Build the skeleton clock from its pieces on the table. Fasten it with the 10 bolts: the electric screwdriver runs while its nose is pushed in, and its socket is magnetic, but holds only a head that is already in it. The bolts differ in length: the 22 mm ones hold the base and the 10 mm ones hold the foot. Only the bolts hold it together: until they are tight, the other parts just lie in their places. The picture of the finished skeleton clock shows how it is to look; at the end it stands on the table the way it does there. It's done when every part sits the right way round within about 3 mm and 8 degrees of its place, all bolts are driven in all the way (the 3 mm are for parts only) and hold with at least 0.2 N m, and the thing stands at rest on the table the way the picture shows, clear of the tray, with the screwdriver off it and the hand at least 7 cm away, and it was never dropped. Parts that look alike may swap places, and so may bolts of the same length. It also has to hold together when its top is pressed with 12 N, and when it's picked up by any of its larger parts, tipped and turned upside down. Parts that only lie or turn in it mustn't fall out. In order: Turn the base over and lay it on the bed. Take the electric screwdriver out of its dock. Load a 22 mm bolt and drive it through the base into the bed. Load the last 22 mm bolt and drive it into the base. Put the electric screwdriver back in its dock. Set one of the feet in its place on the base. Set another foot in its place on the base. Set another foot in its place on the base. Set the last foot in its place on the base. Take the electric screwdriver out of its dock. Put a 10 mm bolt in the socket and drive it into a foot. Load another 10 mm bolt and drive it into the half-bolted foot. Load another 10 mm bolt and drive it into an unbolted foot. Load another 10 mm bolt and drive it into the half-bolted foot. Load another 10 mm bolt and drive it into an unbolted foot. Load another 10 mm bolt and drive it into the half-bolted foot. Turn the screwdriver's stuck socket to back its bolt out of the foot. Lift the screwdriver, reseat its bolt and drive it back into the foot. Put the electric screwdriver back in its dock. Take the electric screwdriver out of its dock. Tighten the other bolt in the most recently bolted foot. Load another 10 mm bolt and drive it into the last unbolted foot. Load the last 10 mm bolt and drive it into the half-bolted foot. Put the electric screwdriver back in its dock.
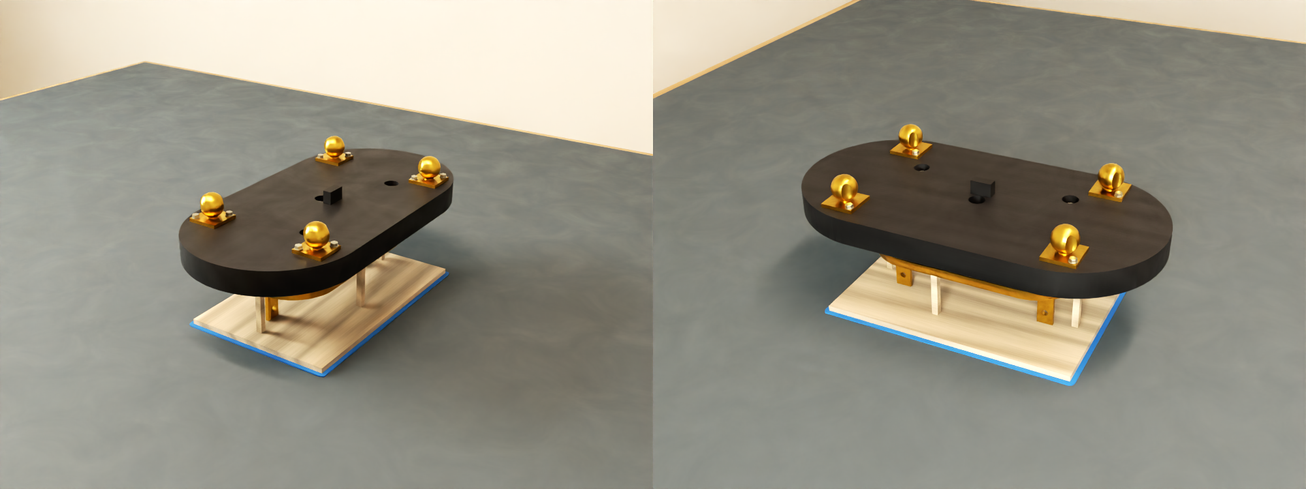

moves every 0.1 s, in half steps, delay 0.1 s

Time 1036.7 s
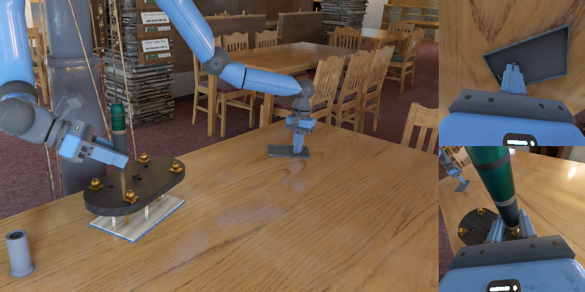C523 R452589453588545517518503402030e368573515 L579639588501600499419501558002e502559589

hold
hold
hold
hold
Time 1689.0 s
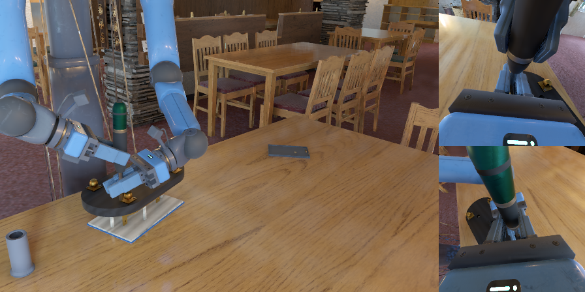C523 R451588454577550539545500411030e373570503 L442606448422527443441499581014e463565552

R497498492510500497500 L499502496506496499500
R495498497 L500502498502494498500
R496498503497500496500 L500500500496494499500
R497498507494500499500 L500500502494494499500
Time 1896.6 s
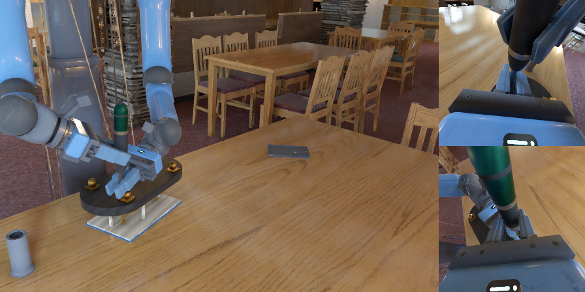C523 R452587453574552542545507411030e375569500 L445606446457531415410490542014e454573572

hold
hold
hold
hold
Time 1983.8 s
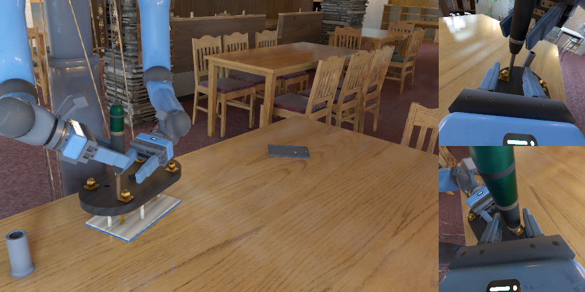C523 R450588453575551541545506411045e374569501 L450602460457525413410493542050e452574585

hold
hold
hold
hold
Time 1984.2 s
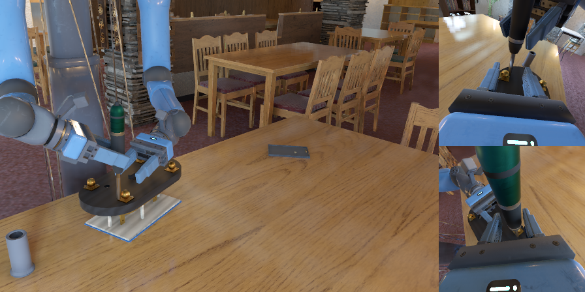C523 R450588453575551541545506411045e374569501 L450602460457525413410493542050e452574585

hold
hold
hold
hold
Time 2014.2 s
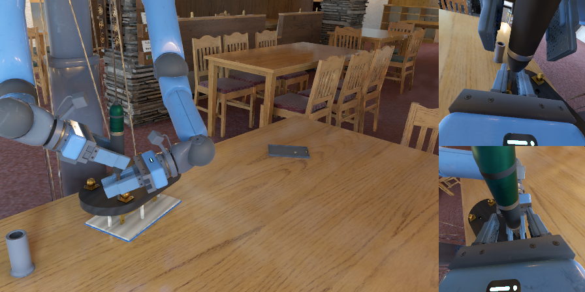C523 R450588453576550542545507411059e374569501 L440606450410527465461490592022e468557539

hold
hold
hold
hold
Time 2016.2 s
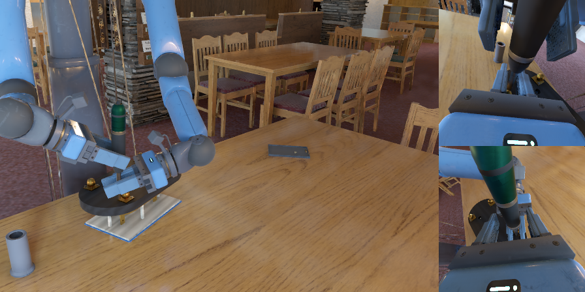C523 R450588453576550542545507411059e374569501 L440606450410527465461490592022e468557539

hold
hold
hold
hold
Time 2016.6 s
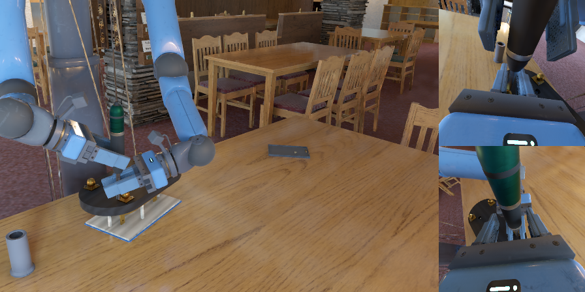C523 R450588453576550542545507411059e374569501 L440606450410527465461490592022e468557539

hold
hold
hold
hold
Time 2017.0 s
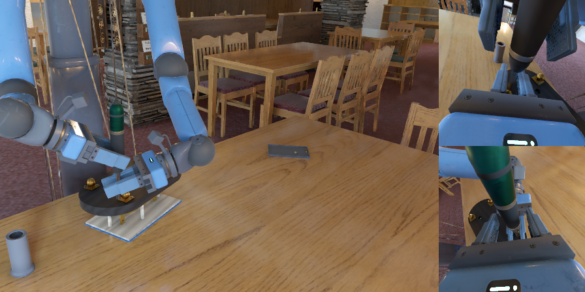C523 R450588453576550542545507411059e374569501 L440606450410527465461490592022e468557539

hold
hold
hold
hold
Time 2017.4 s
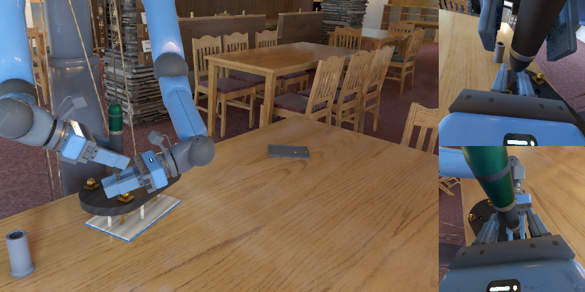C523 R450588453576550542545507411059e374569501 L440606450410527465461490592022e468557539

hold
hold
hold
L500500500498500498500
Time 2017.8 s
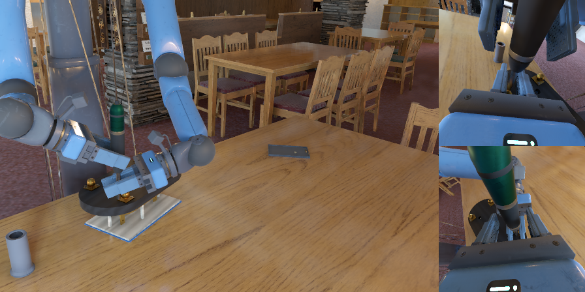C523 R450588453576550542545507411059e374569501 L440606450410527465461490592022e468557539

L500502500495500497478
hold
hold
hold
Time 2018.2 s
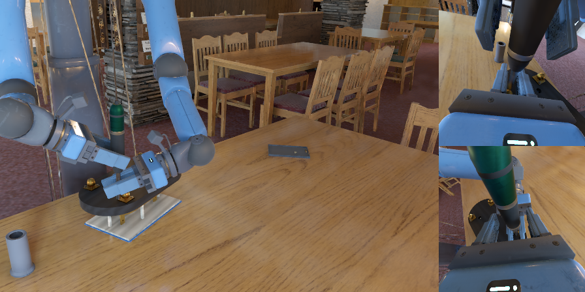C523 R450588453576550542545507411059e374569501 L440606450411528464461493592022e468557539

hold
hold
hold
hold
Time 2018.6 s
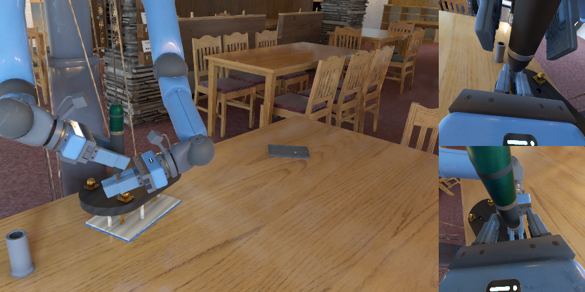C523 R450588453576550542545507411059e374569501 L439606450411527464461493592014e468557539

hold
hold
L502500500500496500500
L502498500500490498500
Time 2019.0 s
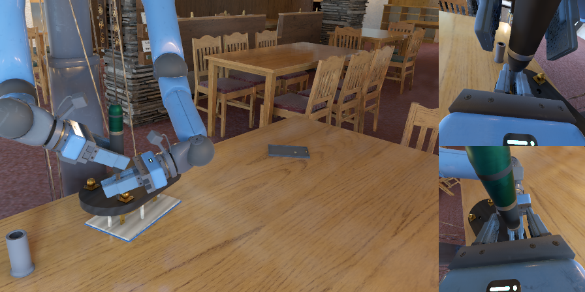C523 R450588453576550542545507411059e374569501 L439606450411527464461493592014e468557539

L502498500500486498500
L504498497502484500500
L504498499502484500500
L504498499500484498500
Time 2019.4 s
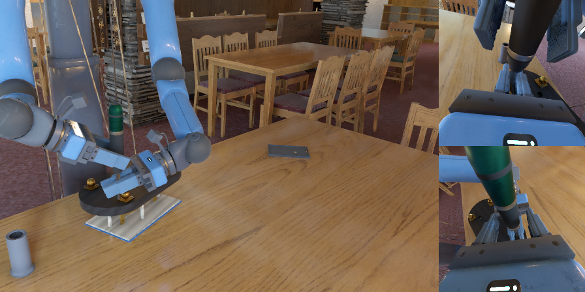C523 R450588453576550542545507411059e374569501 L440606449415528455451492587014e466561545

L504498499500482500500
L506498499502482500500
L506498501502484500500
L506500501502484500500
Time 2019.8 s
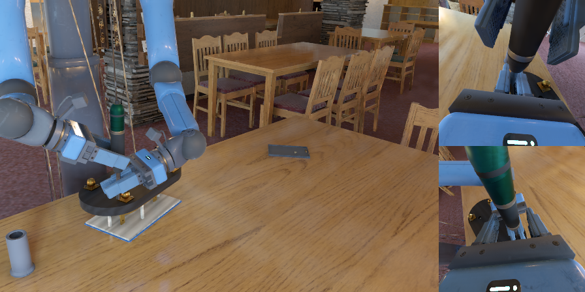C523 R450588453576550542545507411059e374569501 L440606448421528445441493580014e463565552

L504500501502484500500
L504500501502484498500
L504500501502484498500
L506500501502484500500
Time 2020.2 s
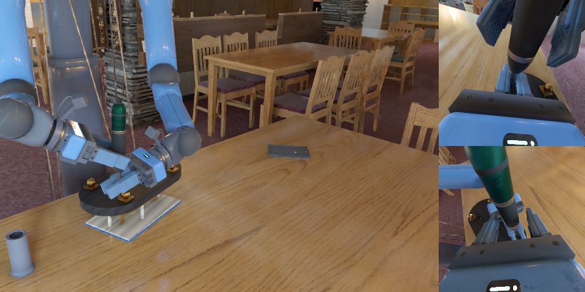C523 R450588453576550542545507411059e374569501 L441606447429528436432493573014e461568558

L506500501502484500500
L506500501502484500500
L506502501502482500500
L506502501502482500500
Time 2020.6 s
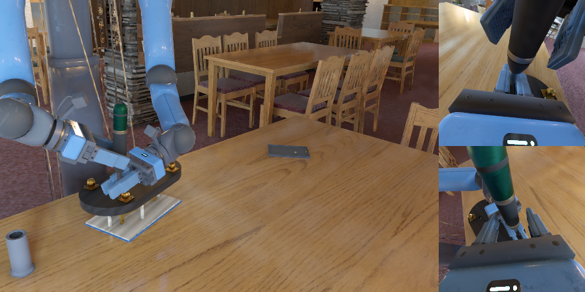C523 R450588453576550542545507411059e374569501 L442606447437528428424492564014e458570563

L504502501502484498500
L506500501502484498500
L507500503502484500500
L507500503500484500500
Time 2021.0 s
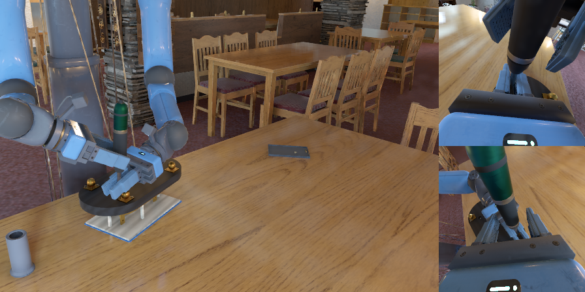C523 R450588453576550542545507411059e374569501 L443606446447529421416492554014e456571567

L507500503500484500500
L506500501502484500500
L506500501502488500500
hold
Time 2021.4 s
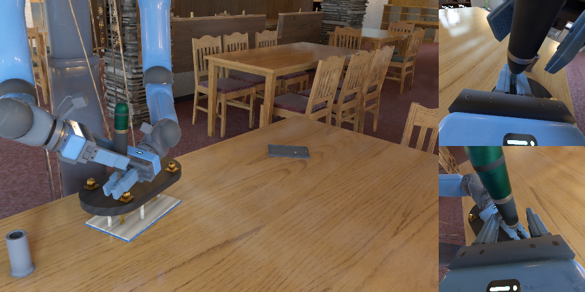C523 R450588453576550542545507411059e374569501 L444606446456530415410492544014e454572572

hold
hold
hold
hold
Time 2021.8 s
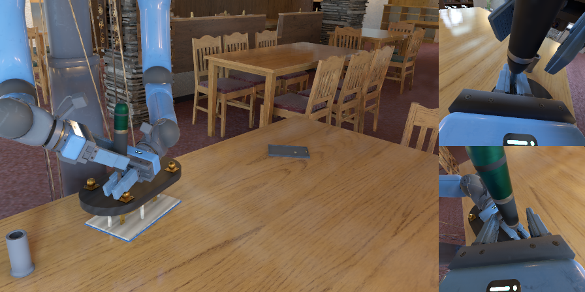C523 R450588453576550542545507411059e374569501 L444606446457529415410491543014e454572572

hold
L503500504
hold
hold
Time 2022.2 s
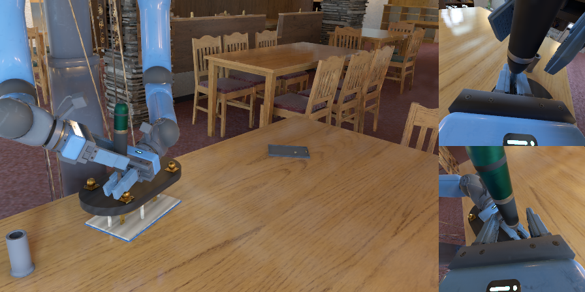C523 R450588453576550542545507411059e374569501 L444606446457530415410491542014e454573572

hold
hold
hold
hold
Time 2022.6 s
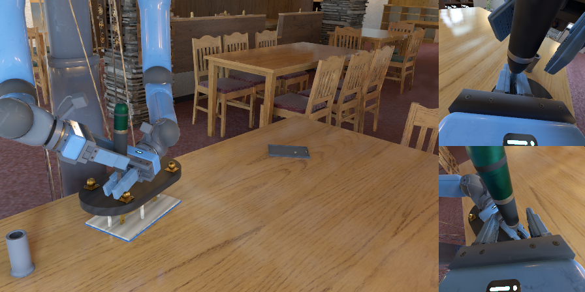C523 R450588453576550542545507411059e374569501 L444606446457529415410491543014e454573572

L503500504500498498500
hold
hold
hold
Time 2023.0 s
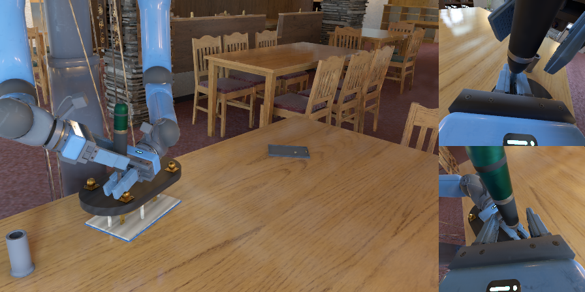C523 R450588453576550542545507411059e374569501 L444606446457530415410491542014e454573572

hold
hold
hold
hold
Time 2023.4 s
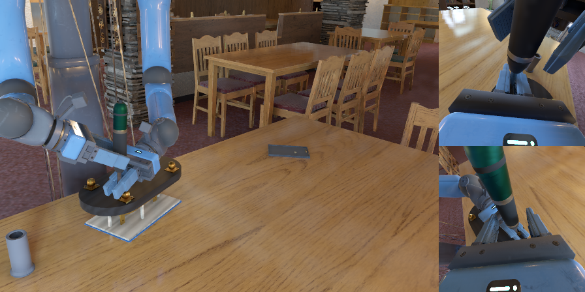C523 R450588453576550542545507411059e374569501 L444606446458530414409492542014e454573573

hold
hold
hold
hold
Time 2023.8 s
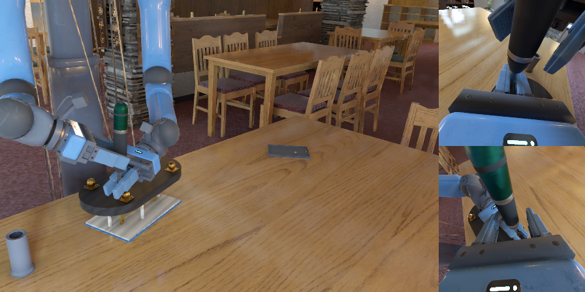C523 R450588453576550542545507411059e374569501 L444606446457529414410491542014e454573573

hold
hold
hold
hold
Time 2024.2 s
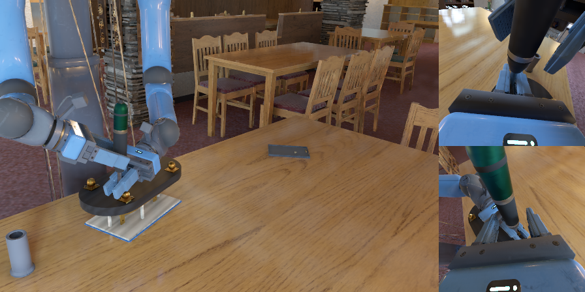C523 R450588453576550542545507411059e374569501 L444606446458530414409492542014e454573572

hold
hold
hold
hold
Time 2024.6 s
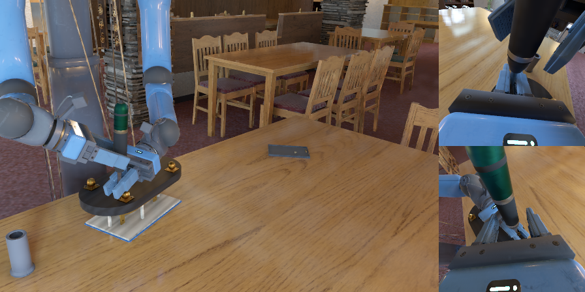C523 R450588453576550542545507411059e374569501 L444606446457530415410491542014e454573572

hold
hold
hold
hold
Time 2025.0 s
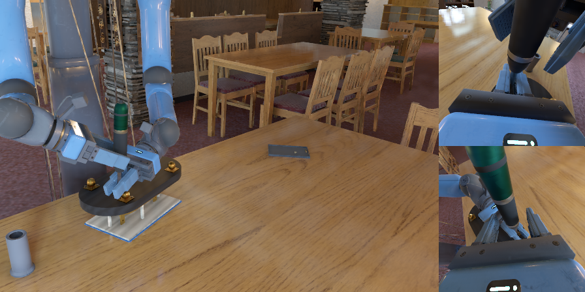C523 R450588453576550542545507411059e374569501 L444606446458530415410492542014e454573573

hold
hold
hold
hold
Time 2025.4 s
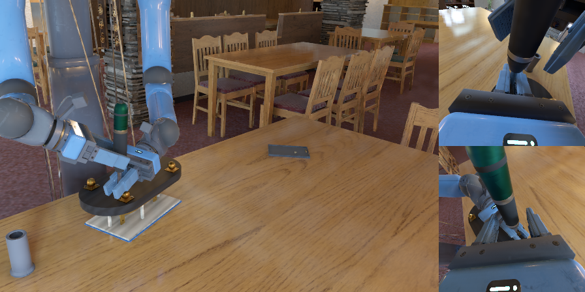C523 R450588453576550542545507411059e374569501 L444606446458530414410492542014e454573573

hold
hold
hold
hold
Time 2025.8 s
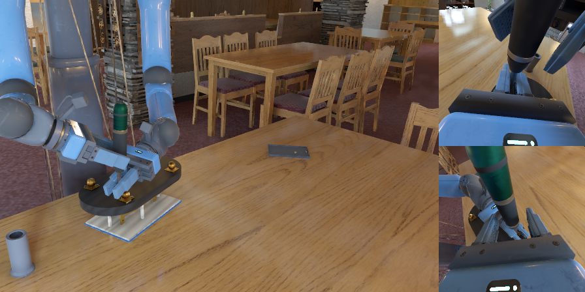C523 R450588453576550542545507411059e374569501 L444606446458530414410492542014e454573573

hold
hold
hold
hold
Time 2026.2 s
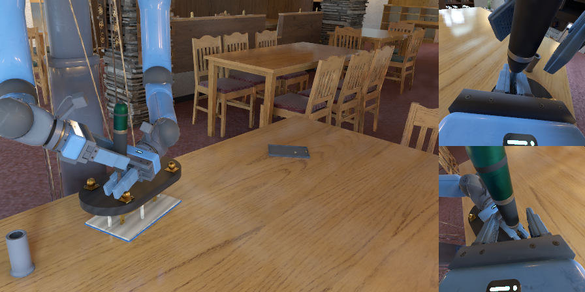C523 R450588453576550542545507411059e374569501 L444606446458530414410492542014e454573573

hold
hold
hold
hold
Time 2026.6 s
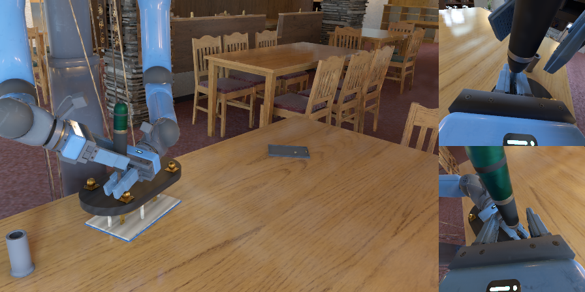C523 R450588453576550542545507411059e374569501 L444606446457529415410491542014e454573573

hold
hold
hold
hold
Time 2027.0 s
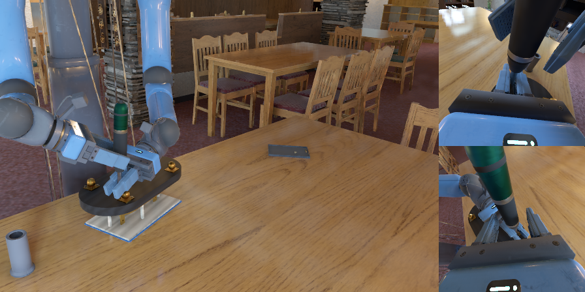C523 R450588453576550542545507411059e374569501 L444606446457530415410491542014e454573573

hold
hold
hold
L502500500500498500515
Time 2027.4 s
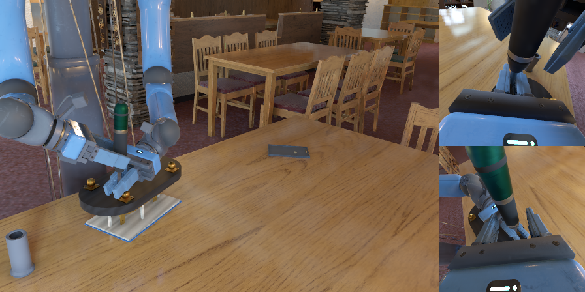C523 R450588453576550542545507411059e374569501 L444606446457530415410491542014e454573573

L500500500500500500508
hold
hold
hold
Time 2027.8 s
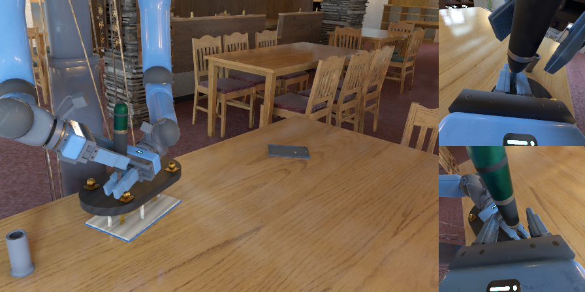C523 R450588453576550542545507411059e374569501 L444606446457530415410491542019e454573573

hold
hold
hold
hold
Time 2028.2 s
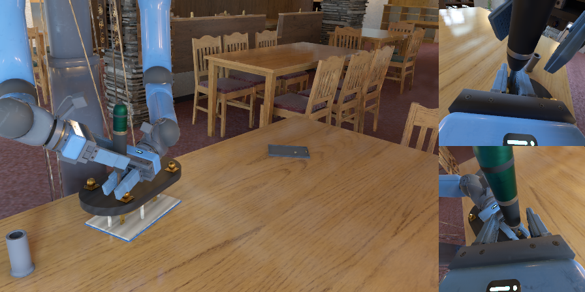C523 R450588453576550542545507411059e374569501 L444606446457530415410491542022e454573573

hold
hold
hold
hold
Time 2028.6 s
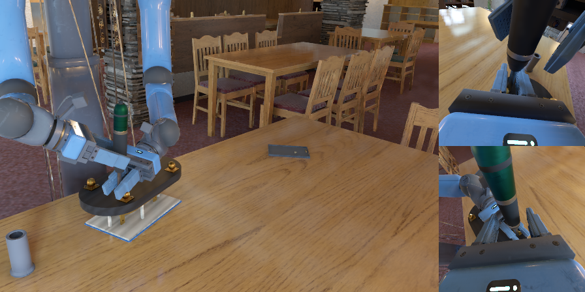C523 R450588453576550542545507411059e374569501 L444606446457530415410491542022e454573573

hold
hold
hold
hold
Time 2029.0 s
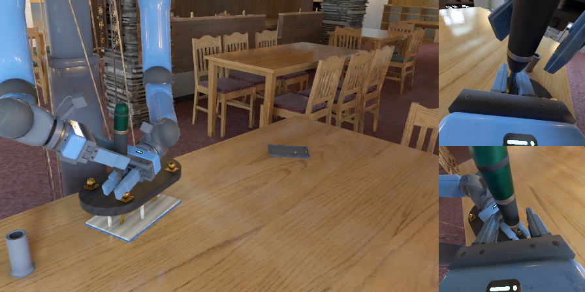C523 R450588453576550542545507411059e374569501 L444606446457530415410491542022e454573573

hold
hold
hold
hold
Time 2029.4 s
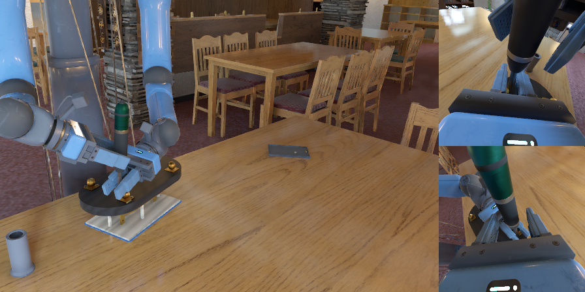C523 R450588453576550542545507411059e374569501 L444606446457530415410491542022e454573573

hold
hold
hold
hold
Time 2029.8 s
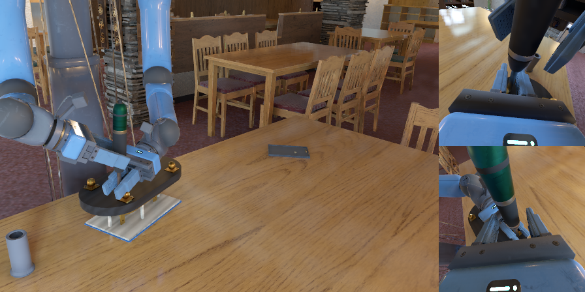C523 R450588453576550542545507411059e374569501 L444606446457530415410491542022e454573573

hold
hold
hold
hold
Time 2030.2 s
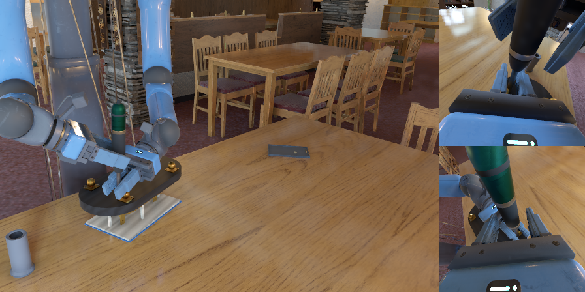C523 R450588453576550542545507411059e374569501 L444606446457530415410491542022e454573573

hold
hold
hold
hold
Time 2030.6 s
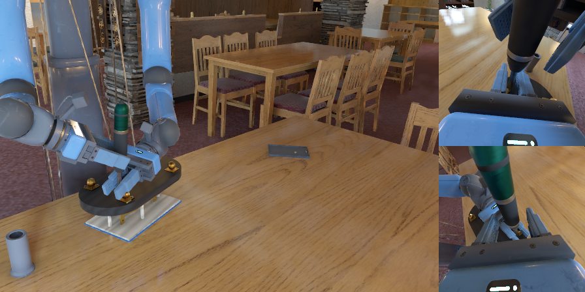C523 R450588453576550542545507411059e374569501 L444606446457530415410491542022e454573573

hold
hold
hold
hold
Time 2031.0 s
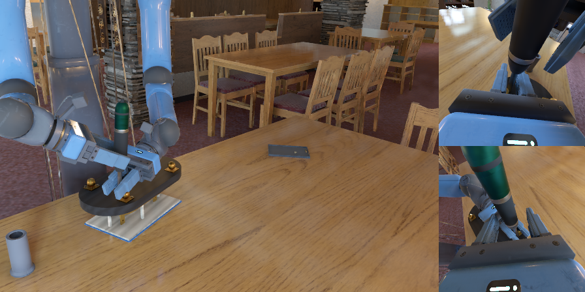C523 R450588453576550542545507411059e374569501 L444606446457530415410491542022e454573573

hold
hold
hold
hold
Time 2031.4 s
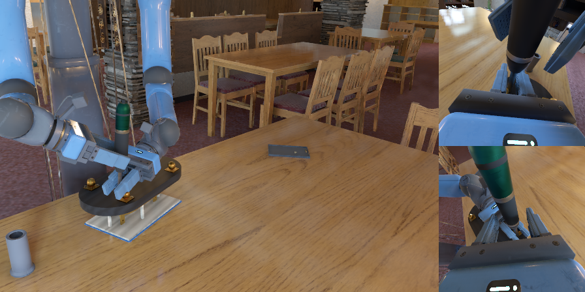C523 R450588453576550542545507411059e374569501 L444606446457530415410491542022e454573573

hold
hold
hold
hold
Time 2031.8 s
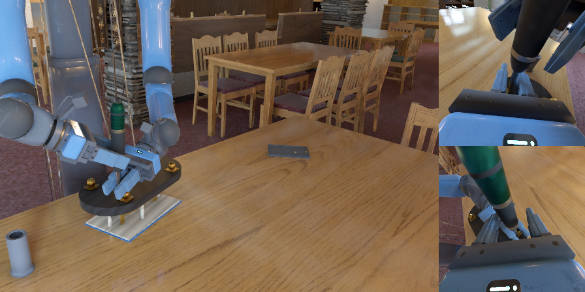C523 R450588453576550542545507411059e374569501 L444606446457530415410491542022e454573573

hold
hold
hold
hold
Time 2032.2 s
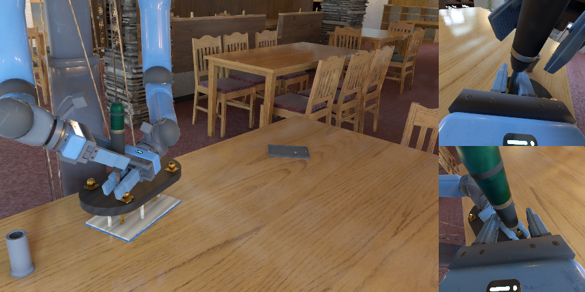C523 R450588453576550542545507411059e374569501 L444606446457530415410491542022e454573573

hold
hold
hold
hold
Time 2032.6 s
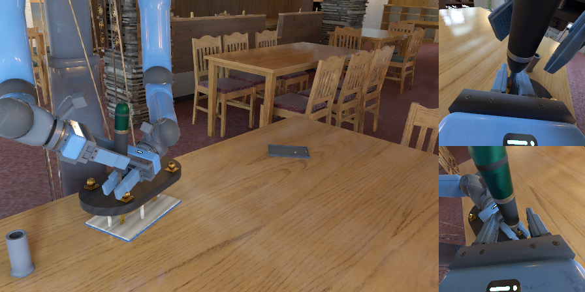C523 R450588453576550542545507411059e374569501 L444606446457530415410491542022e454573573

hold
hold
hold
hold
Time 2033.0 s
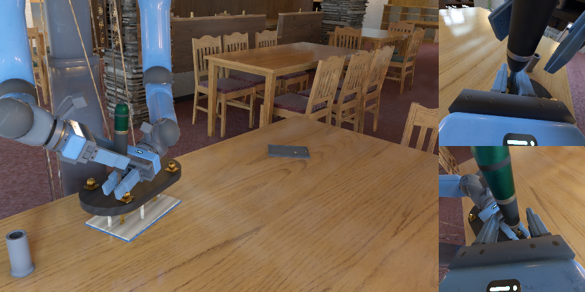C523 R450588453576550542545507411059e374569501 L444606446457530415410491542022e454573573

hold
hold
hold
hold
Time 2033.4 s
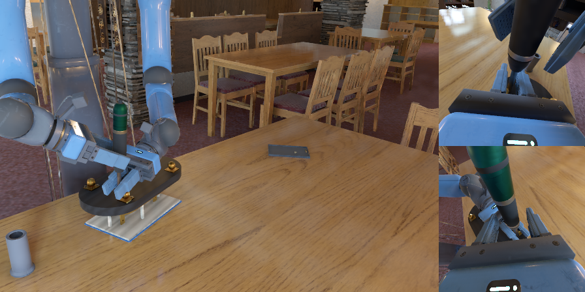C523 R450588453576550542545507411059e374569501 L444606446457530415410491542022e454573573

hold
hold
hold
hold
